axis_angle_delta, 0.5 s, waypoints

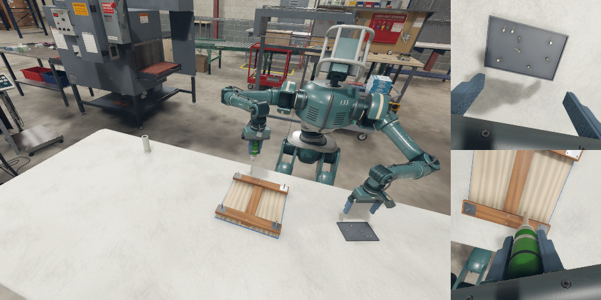R 431 -287 1027, 0 0 -100, 50 -87 0, 31. L 453 210 861, 0 -1 -100, 38 -92 1, 110. Base. Camera 1263 -149 1595, -78 -26 -56, -34 94 4

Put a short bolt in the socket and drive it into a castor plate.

right position: 0.0 0.0 0.1; gripper: 0.0
left position: 0.0 0.0 0.0
base: 0.0 1.0 0.0
